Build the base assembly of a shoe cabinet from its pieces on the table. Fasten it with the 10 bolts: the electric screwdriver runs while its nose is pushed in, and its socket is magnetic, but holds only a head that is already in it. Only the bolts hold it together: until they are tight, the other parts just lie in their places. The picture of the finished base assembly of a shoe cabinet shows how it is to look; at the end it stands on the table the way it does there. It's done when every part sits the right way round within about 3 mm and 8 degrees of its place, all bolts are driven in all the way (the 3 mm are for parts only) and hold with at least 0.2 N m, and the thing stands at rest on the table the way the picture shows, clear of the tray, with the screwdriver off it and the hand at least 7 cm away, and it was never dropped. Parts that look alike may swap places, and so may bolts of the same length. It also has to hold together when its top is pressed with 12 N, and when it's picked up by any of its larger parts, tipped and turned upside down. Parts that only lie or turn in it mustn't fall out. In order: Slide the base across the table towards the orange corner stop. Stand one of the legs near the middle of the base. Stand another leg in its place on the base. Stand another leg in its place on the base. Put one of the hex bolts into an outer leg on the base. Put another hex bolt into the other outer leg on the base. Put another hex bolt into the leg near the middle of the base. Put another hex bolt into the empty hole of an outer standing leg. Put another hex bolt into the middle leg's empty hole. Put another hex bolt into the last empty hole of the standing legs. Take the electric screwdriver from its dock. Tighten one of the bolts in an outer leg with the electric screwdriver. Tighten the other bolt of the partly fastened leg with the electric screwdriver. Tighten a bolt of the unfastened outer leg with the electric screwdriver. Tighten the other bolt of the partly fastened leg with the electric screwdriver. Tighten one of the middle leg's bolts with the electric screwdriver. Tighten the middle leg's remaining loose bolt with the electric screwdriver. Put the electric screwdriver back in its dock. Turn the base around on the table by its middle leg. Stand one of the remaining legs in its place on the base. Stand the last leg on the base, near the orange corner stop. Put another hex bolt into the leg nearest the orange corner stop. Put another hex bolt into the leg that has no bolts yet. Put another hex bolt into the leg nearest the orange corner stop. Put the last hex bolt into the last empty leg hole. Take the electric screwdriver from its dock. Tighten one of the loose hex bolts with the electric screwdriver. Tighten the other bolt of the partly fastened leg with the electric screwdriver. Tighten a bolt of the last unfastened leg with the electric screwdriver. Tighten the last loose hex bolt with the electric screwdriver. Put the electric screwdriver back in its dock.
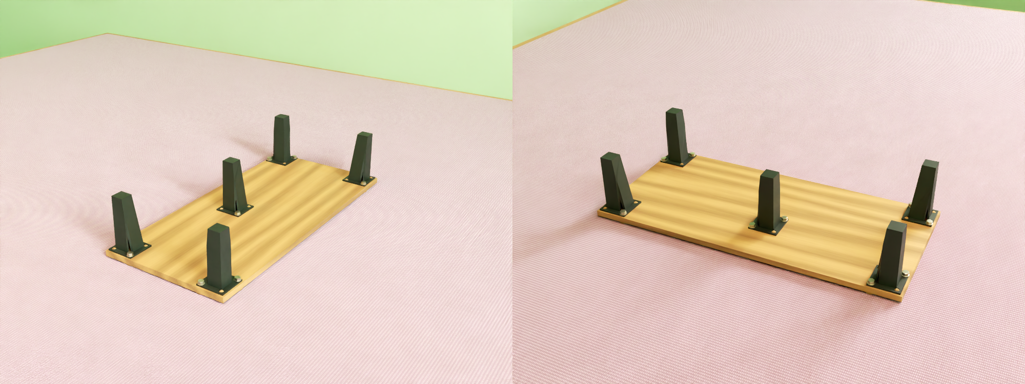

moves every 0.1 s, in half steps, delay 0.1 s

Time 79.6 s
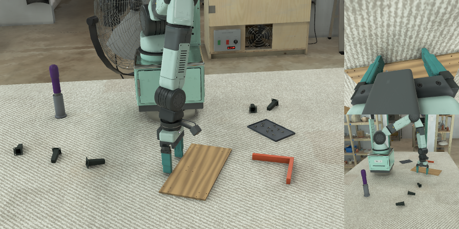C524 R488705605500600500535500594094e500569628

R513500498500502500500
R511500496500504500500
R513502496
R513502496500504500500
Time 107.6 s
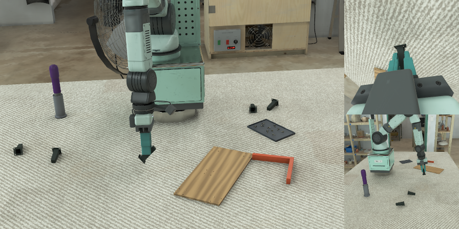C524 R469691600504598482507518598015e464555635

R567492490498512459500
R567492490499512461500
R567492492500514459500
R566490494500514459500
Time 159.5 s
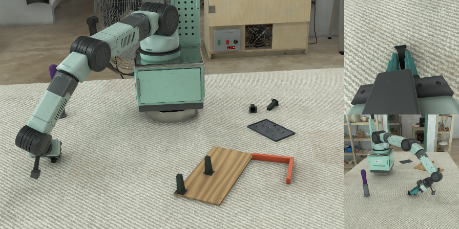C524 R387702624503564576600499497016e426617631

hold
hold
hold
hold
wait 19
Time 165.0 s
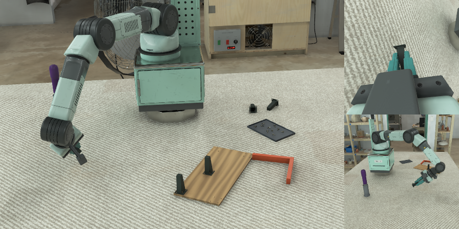C524 R407692616500566575563441551015e432600628

R529500487501472472500
R529500489499472471500
R530500489499474471500
R529500489501474472500e500502500
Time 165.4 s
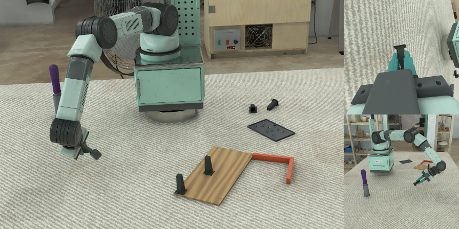C524 R413692613499566575538431561015e434600627

R530500489501472472500
R529500489502474470500
R531500487502472470500
R529500489501474472500
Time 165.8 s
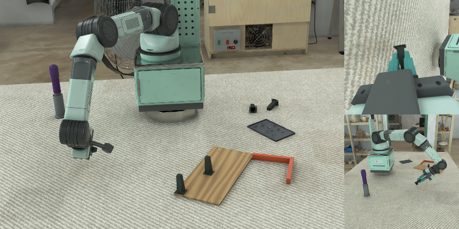C524 R420692611498566575510425566015e434600627

R530498489501472472500
R529498489501474472500
R533500488502472470500
R530502489502472470500
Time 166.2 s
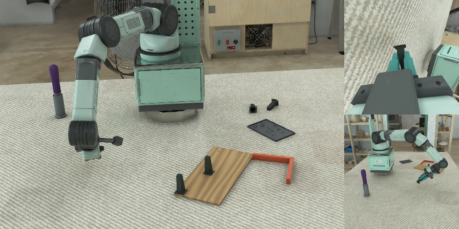C524 R426692609497566575482426564015e436600626

R532502490502472470500
R530502491503474472500
R530502491503472472500
R530500491503472472500
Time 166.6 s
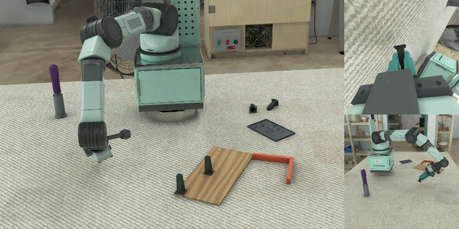C524 R432692607496566575455431557015e438601625

R530498489502472470500e502506498
R530500489502472470500
R530500489504472470500
R530500489503474472500
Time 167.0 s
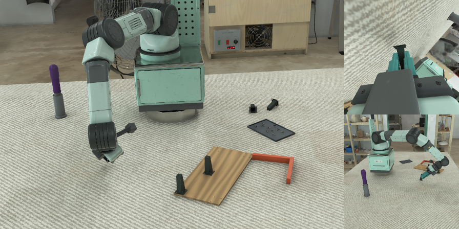C524 R438692605494566575431443545015e439603624

R529500489503474472500
R529500489503474472500
R529500489506472471500
R529500489504472470500
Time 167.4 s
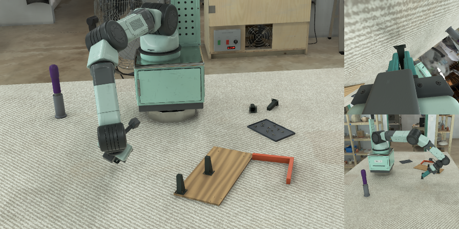C524 R444692603493565576414458529015e442605623

R530500489504472470500
R530500489503474472500
R529500489505474472500
R530500489506472471500
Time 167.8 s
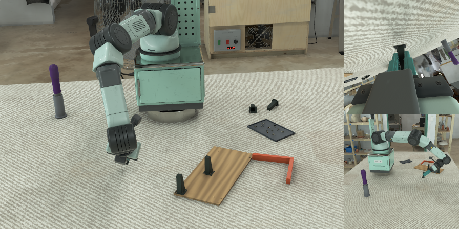C524 R450692600492565576403476510015e445607622

R530500491506472471500
R528502491505476474500e509518496
R524508492504480478500
R515520495503488484500
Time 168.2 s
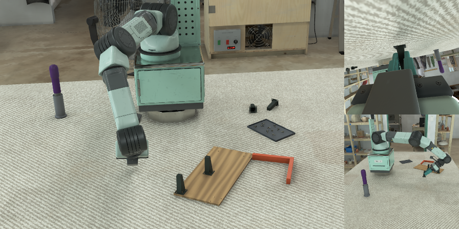C524 R456692598490564576401497490015e448610620

R508530500501492492500
R502528500
R500520500
hold
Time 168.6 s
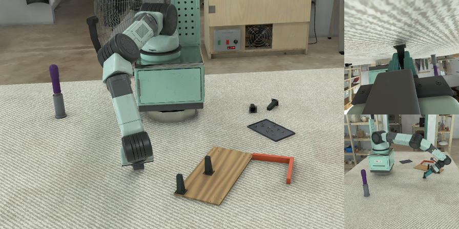C524 R458697598490563577401504484015e450615620

R500502500
hold
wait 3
R500504500
R500506500
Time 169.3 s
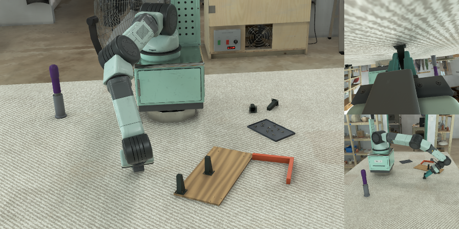C524 R458698598490564577401504484015e450616620

R500510500
R500510500
hold
R500500500
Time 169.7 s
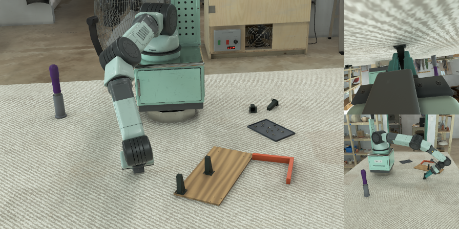C524 R458699598490563577401503484015e451617619

hold
hold
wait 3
R500500500500500500527
hold
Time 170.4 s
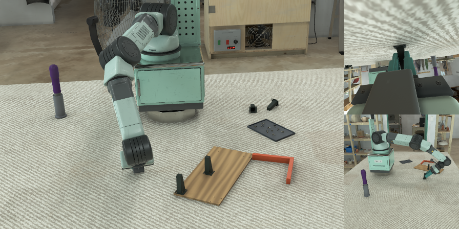C524 R458699598490564576401503484015e451617619

hold
R500500502
hold
R500500500
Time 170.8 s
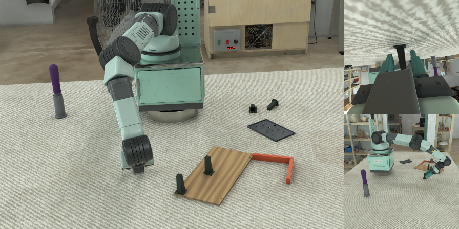C524 R458699598490564576401503484042e451617620

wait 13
R500496498
R501488496
R500472490
R502450480
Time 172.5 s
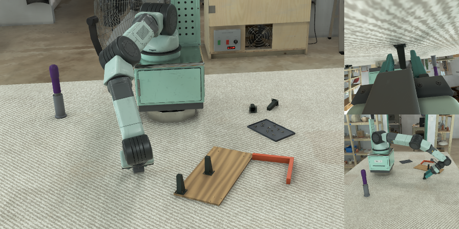C524 R458698597490564576401503484042e451616619

R502438476496500499500
R503446482493500497500
R501468492485500495500
R500488500475500493500
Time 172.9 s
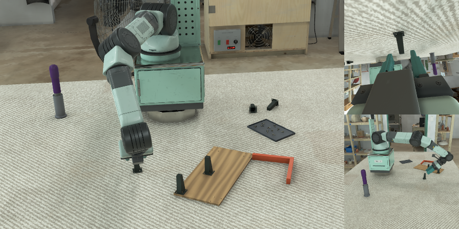C524 R459688594490566575401504484042e451609619

R499500506467500494500e440432529
R498506510463502493500
R498506512461502491500
R498504510461500491500
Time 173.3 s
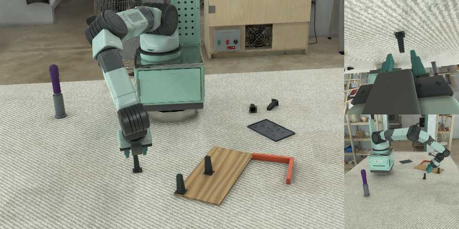C524 R459687595493580559402504483042e440596625

R499504508463500491500
R499504508463500493500
R499502508461500493500
R499502506461500493500
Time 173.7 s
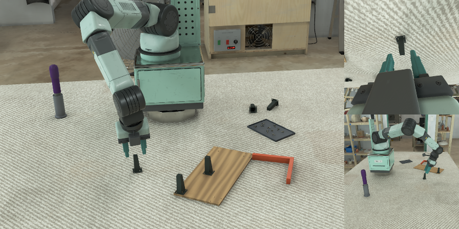C524 R458688597498593536402505482042e431583633

R499502506463500491500e467458545
R499500508465500493500
R499500506471500494500
R499502504482500497500
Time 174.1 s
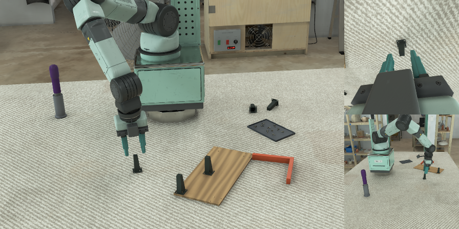C524 R458688598503599510402505481042e425574642

R500506502493500497500
R500508502
R500506500
hold
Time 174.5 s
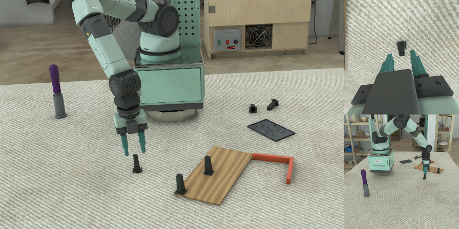C524 R458689599505600501402505480042e424571645

hold
hold
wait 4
R500506500
R500520500500504502500
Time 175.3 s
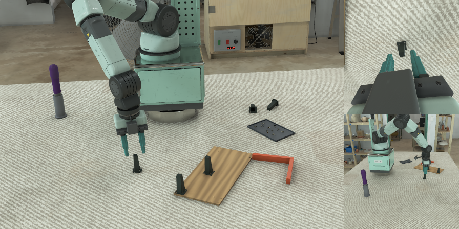C524 R458689598505600502402505480042e424571644

R502536500500506502492e503522484
R502546498
R500544498500502500485
R500534498
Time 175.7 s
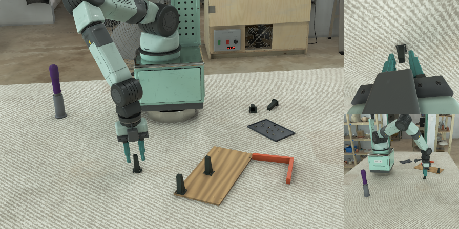C524 R458697598504600501402504483028e424576641

R500522500
hold
R500502500
hold
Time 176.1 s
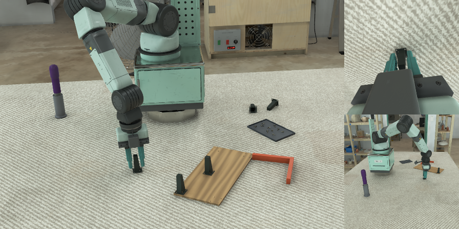C524 R458701598504600501402504483027e425579639

R500500500500500500473
hold
hold
hold
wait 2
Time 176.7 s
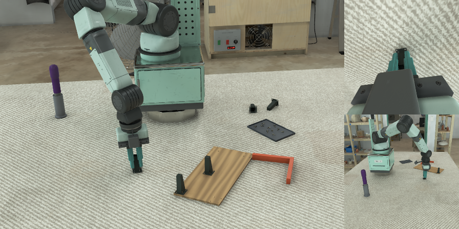C524 R458701598504600501402504483016e425579639

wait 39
R500494500
R500484500
R505460497500498500500
R511436494500494500500
R528420481500486500500e507460518
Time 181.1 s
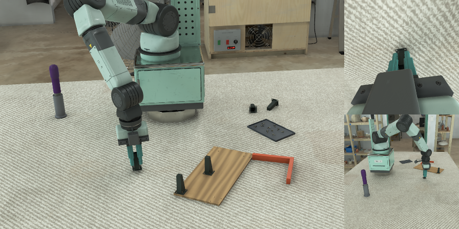C524 R459697598504600501402504483016e425576640

R547416464500476500500
R567436449500468500500
R577460439500462500500
R581484436500460500500e544534451
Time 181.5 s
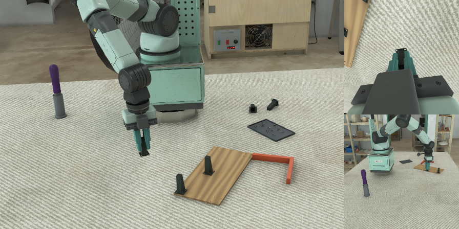C524 R467681592504600501405504468016e429570641

R586496435500460500500
R585502437498462502500
R588502433498462502500
R586500431498462500500e566550451
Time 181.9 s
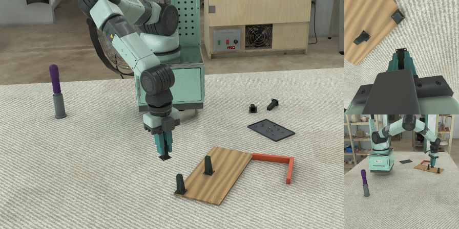C524 R484680579503600503418504443016e439577631

R584500430500462500500
R584504430498464500500
R587508429498464500500
R580522434498468500500
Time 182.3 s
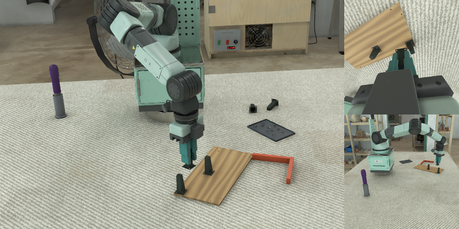C524 R502680564503600503436504423016e454588621

R572540440498472502500
R553556455498480502500
R529562475498488500500
R512552488e523550496
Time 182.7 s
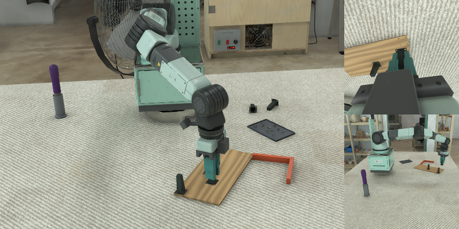C524 R516687553502600503453504412016e473602616

R503532494
R500516498
R500506498
hold
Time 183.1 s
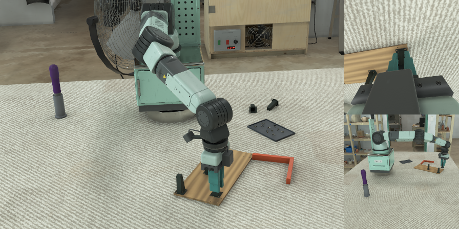C524 R518694551502600503455503411016e476609615

hold
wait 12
R500502500
R500506500
R500510500
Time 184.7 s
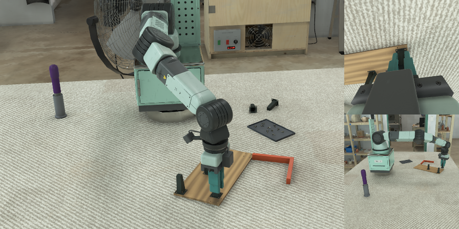C524 R518695551502600503454503411016e477609615

R498512500
R498512500
R498512500
R498510500
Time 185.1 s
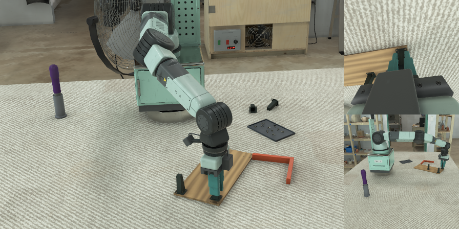C524 R518697551502600503454503411016e477611615

R498508500
R500508500
R500508500
hold
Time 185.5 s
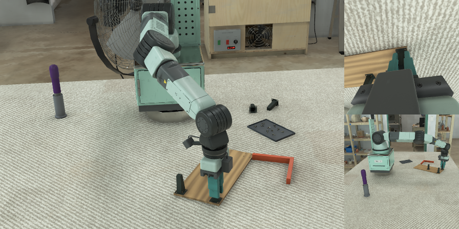C524 R518699551502600503454503411016e477612615

hold
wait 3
R500504500500500502526
hold
R500504500500500500500
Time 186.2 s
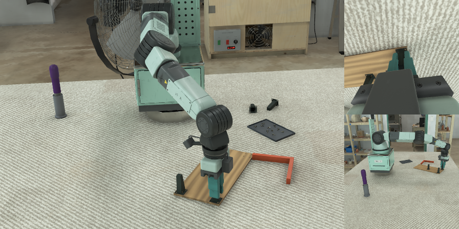C524 R518699551502600503454503411018e478612615

hold
hold
hold
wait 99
R500492500
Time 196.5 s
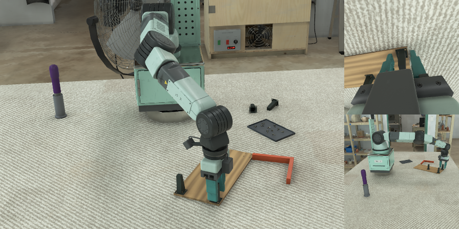C524 R518699551502600503454503411042e478612615

R500480500
R500456500
R501436504500498500500
R514426521500492498500
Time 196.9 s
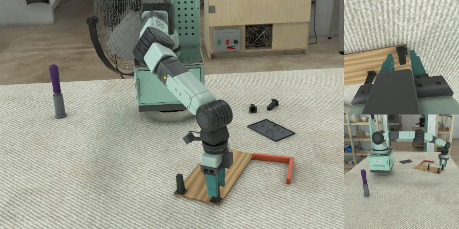C524 R518693551502600503455503411042e477609615

R532436547501484496500e468442506
R548456570501478494500
R561476587501472492469
R564494593502468490500
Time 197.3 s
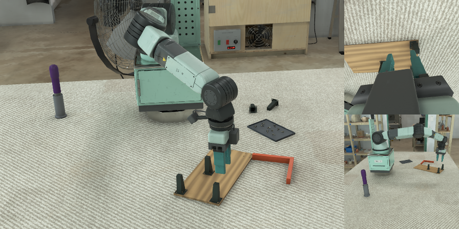C524 R525682561505600503466504406042e471597616

R563502597502466490500
R559502597504466491500e491484504
R559498597504466491500
R561498599502464490500
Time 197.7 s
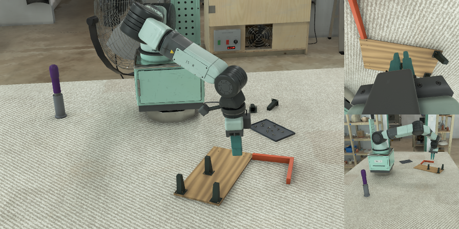C524 R537682581510599506489507401011e469591618

R558500594502464490500e506496501
R556500594502462490500
R551500597504462491500
R553500599504460489500e514504499
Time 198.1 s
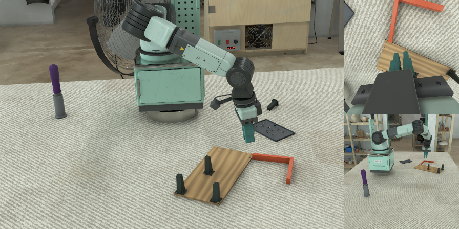C524 R549682601514598510516508402011e470589618

R549502595504462489500
R548502592502462490500
R545500594502462490500e525510497
R542498589504462491500
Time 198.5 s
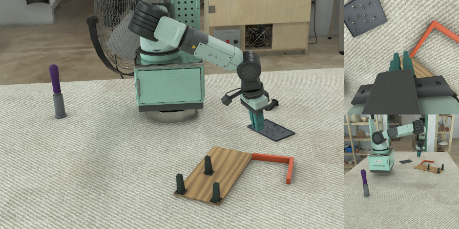C524 R559682620518597516542507410011e474589618

R541498585504462491500
R543498583504462489500
R543500585504462489500e537522497
R541508583504464491500
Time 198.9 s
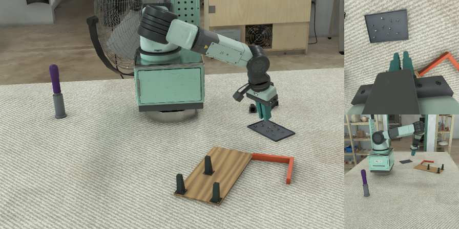C524 R568681638520595524565505425011e481592617

R541520583504464491500
R540538577504464491500e553548500
R534556566504468491500
R523564541503480494500
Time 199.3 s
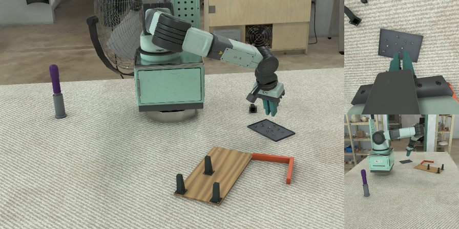C524 R576687654519593531583502444011e491599617

R511562518501490496500
R503546505
R500530502e504524501
R500512502
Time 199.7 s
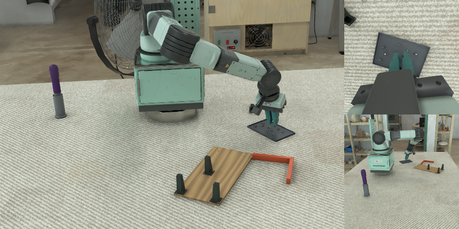C524 R578698658519592533587500450011e497608617

hold
hold
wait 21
R500500500502500498500
R500502500511500494500
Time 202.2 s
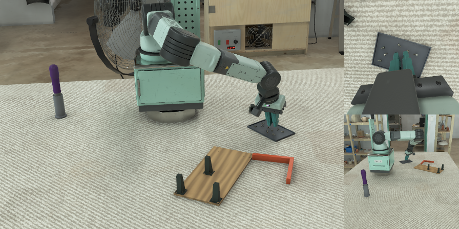C524 R578699658519593533586500450011e497610617

R500504498521500488500
R498504498525502484500
R498504498525502484500
R498506498525502486500
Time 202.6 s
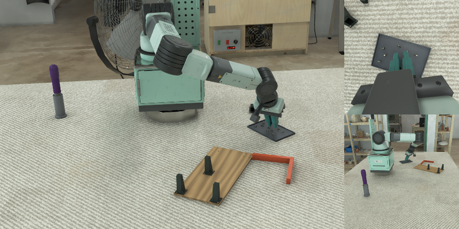C524 R578699658526586543586500449011e490617616

R500506498525502486500
R500506500525502486500
R498506498523500486500
R498506498521500488500
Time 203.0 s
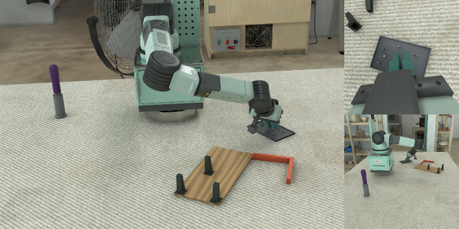C524 R578700658534574557586500448011e481630617

R500508500514500492500e489524506
R500510500
R500508500
R500508500
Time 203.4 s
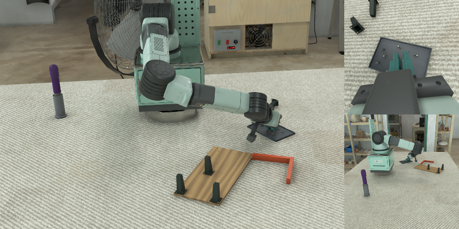C524 R578702658539566564586500448011e478637619

hold
R500500500
hold
hold
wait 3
